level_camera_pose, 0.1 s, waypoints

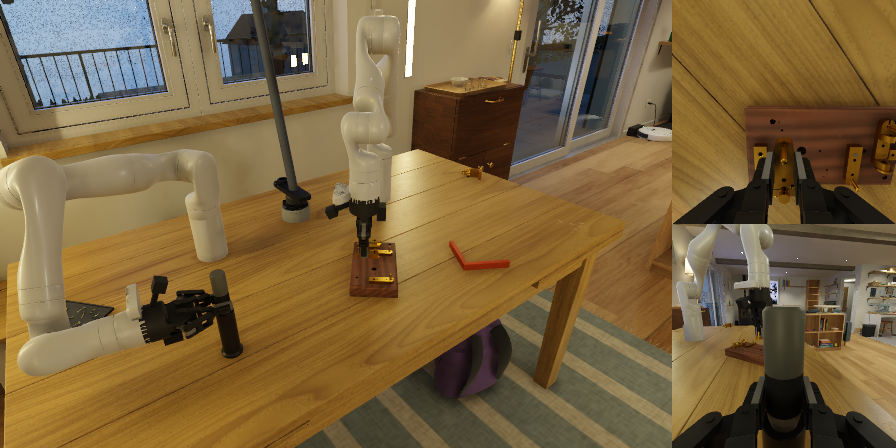R -259 550 682, 91 -1 42, 42 -1 -91, 31. L 56 568 921, 0 100 0, 9 0 100, 17. Camera 687, -1 48 88, 100 3 0
R435637421591499542542499409031 L514642480500600500509500600017

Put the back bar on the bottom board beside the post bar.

R435637421591500542542499409021 L514653480500600499509501600009
